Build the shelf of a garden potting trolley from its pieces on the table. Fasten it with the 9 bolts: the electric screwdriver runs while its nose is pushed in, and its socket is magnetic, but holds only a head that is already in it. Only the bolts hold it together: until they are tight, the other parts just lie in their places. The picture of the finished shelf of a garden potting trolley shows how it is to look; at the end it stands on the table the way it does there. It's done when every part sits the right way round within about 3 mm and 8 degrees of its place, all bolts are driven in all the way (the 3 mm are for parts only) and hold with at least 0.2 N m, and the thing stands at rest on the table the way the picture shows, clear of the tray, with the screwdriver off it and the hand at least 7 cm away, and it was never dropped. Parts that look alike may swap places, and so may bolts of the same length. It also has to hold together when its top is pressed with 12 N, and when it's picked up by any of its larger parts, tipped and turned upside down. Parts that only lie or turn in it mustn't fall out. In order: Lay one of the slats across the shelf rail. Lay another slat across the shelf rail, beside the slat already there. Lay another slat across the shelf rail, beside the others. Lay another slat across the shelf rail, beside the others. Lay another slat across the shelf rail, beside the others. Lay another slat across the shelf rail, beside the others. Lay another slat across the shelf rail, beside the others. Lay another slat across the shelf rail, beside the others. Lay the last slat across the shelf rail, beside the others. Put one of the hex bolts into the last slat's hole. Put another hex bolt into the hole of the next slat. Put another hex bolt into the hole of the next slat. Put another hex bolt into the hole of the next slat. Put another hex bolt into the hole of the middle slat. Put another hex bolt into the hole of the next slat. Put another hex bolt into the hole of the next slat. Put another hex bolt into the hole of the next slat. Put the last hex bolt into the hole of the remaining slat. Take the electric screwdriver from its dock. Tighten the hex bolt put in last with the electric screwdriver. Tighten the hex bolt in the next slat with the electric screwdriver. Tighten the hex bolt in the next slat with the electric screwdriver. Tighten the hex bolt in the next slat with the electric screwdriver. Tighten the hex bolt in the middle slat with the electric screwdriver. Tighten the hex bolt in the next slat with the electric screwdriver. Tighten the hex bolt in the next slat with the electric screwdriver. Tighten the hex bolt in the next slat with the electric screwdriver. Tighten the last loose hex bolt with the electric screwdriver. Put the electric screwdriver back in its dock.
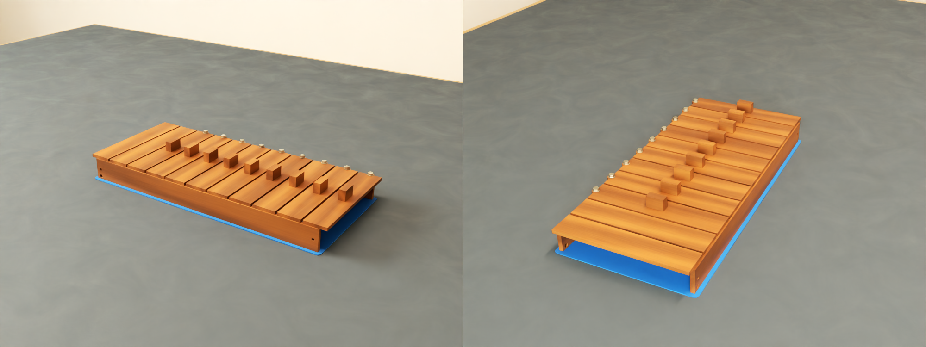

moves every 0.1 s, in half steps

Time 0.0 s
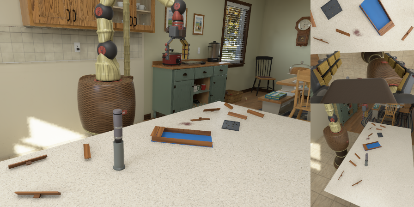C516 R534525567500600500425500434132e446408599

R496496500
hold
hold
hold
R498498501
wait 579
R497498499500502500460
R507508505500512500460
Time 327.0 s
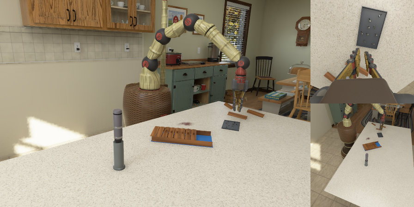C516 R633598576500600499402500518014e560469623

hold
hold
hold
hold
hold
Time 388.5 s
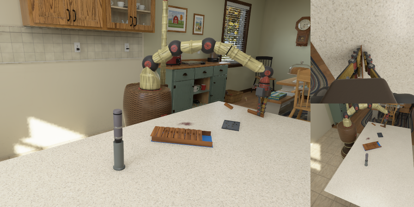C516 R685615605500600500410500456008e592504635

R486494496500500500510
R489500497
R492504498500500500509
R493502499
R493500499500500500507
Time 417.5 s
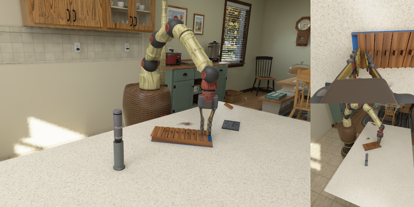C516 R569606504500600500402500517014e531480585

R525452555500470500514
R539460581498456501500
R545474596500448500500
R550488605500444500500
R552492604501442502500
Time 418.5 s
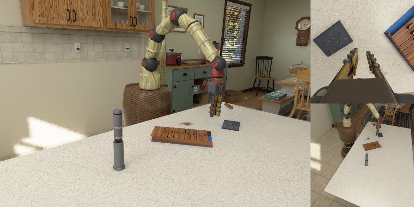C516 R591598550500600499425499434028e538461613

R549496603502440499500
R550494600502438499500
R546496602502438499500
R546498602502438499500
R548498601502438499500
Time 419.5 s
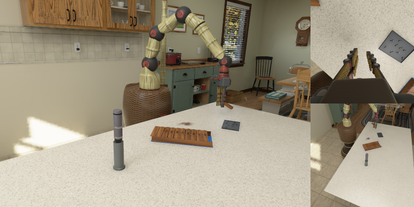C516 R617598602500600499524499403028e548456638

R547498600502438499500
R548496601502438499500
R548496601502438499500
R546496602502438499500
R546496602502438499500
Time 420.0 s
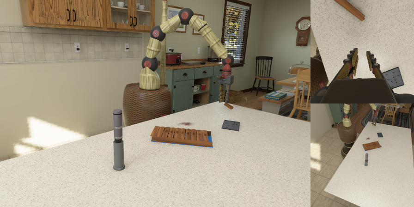C516 R629598628500600499572499430028e554457649

R546496602502438499500
R548498601502440499500
R548504601502440499500
R547508600502440499500
R543514593502444499500
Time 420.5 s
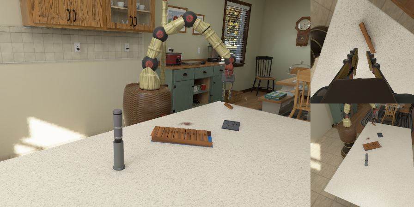C516 R642600654500600499597500477028e562461661

R538518582502452499500
R529526562502462499500
R519530544502470499500
R510526522502480499500
R504514507502490499500
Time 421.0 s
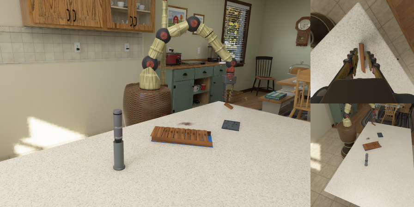C516 R649607669500600499600500510028e569468667

R498506501
R498502501
R496502502
R498500501
hold
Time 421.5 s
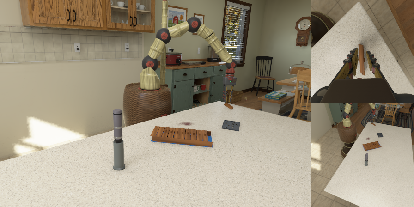C516 R649608669500600500599500511028e570469667

hold
hold
R497496499
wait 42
R497498499
R497506499
R495520498500498500500
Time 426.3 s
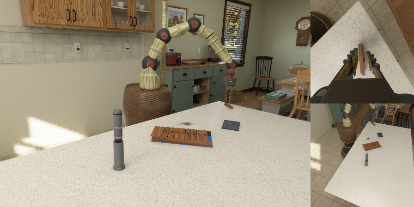C516 R649610669500600500599500511028e571469667

R495526498
R496524500500498500500
R497514499
hold
hold
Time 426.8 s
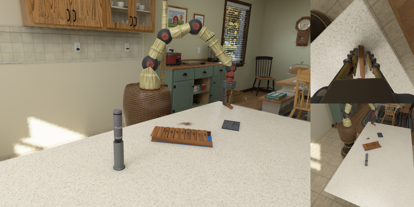C516 R649615669500600500599500512028e573472667

R496496502501500497472
hold
R498496501500500500500
hold
hold
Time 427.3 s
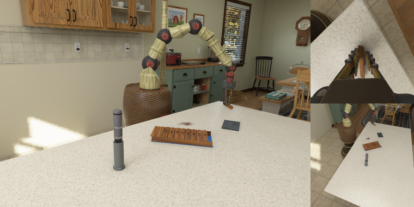C516 R649615669500600500599500512017e573472667

hold
hold
hold
hold
hold
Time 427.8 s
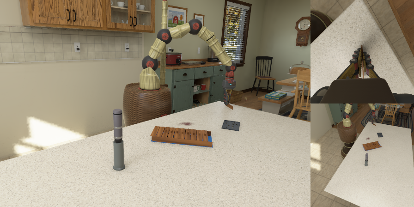C516 R649614669500600500599500512003e573472667

R497498499500500500503
hold
R497498499500500500505
R493498499
R488498499501500497507
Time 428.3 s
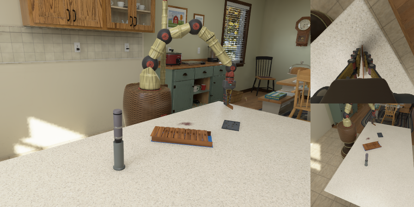C516 R649615669500600500599500512012e573472667

R487494500
R487494500500500500506
R488496499
R490502499500500500507
R493504499
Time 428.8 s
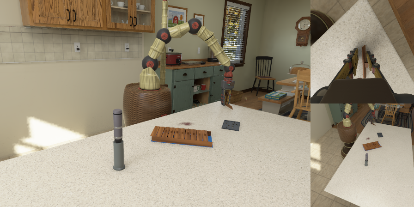C516 R646615669500600500599500512028e571471667

R493502499500500500506
R493500499
hold
R496496500
hold
R496488500
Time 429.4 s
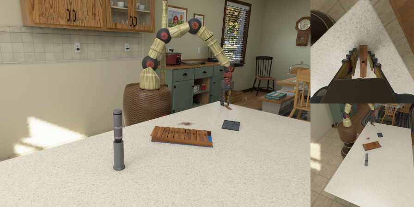C516 R645616669500600500599500512034e571471667

R497480499
R499472489
R501472477500500500488
R503478467
R502488465
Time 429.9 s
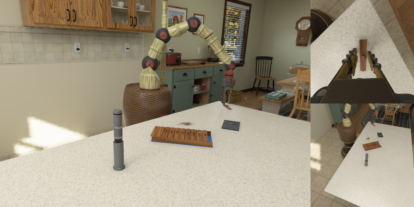C516 R646611664500600501599500512030e569469665

R501496472
R499496482
R498496492
R497496495
hold
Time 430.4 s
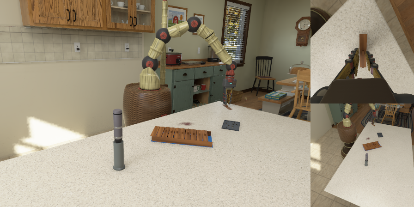C516 R646611660500600500599500512022e570469663

hold
R497496499
hold
R497496499
hold
hold
hold
hold
hold
hold
hold
hold
hold
hold
hold
hold
hold
hold
hold
hold
hold
hold
hold
hold
R497496499
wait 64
R498498501
R503508501500502500500
R505516502500504500500
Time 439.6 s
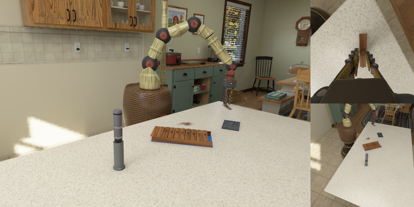C516 R647611660500600500599500512022e570469662

R503518501500506500500
R500512500
R497504499499502498500
hold
hold
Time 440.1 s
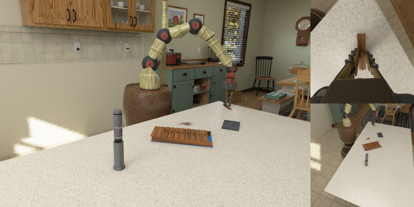C516 R647615660500600500600500509022e572471662

R496496502500500500485
hold
hold
hold
hold
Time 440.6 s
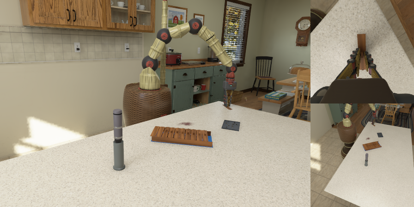C516 R647615660500600500600500509008e572471663

hold
R498496501500500500497
hold
hold
R497496499
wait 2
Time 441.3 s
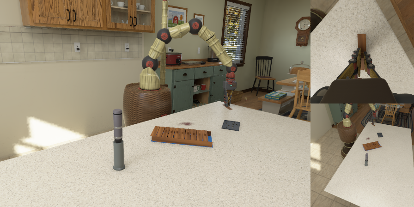C516 R647615660500600500600500509007e572472663

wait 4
R498492501
R498482501
R495464496500506500500
R490444485500520500500
R482432467500534500500
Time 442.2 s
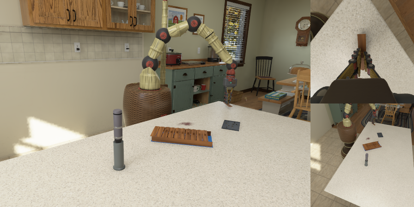C516 R646607658500600500600500500007e569468662

R468436437500548500500
R458452414500558500500
R452470403500562500500
R453482400500562500500
R453490400498562501500
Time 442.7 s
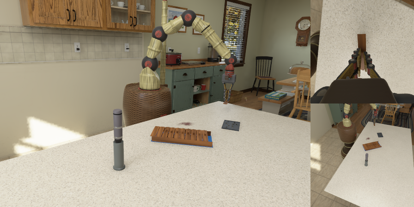C516 R637599638501600501590500456007e559460653

R454494402498560501500
R454496402498560501500
R453496400498562501500
R453496400498562501500
R451498401498562501500
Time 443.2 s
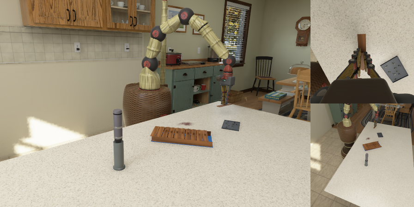C516 R625598610501600501549500413007e553458641

R453496400498560501500
R453496400498560501500
R453496400500562500500
R453498400500562500500
R453498400498562501500
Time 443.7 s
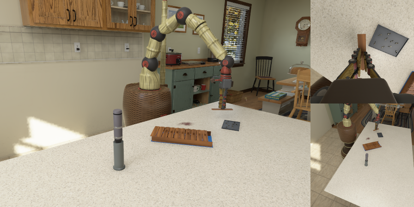C516 R613598585501600501497501400007e548459629

R453498400498560501500
R453498400498560501500
R452496399498562501500
R452496399498562501500
R452496399498560501500
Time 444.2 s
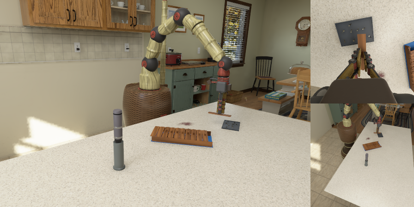C516 R602598559501600501446501416007e544462617

R449496398498560501500
R448496399498560501500
R448496399498560501500
R452494399498560501500
R452496399498558501500
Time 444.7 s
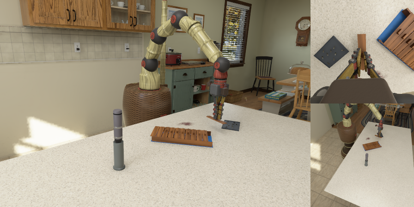C516 R589598533500600501410501456007e539467604

R452498399498558501500
R452502399497556499500
R456506401497554499500
R459508411498548501500
R465514423498542501500
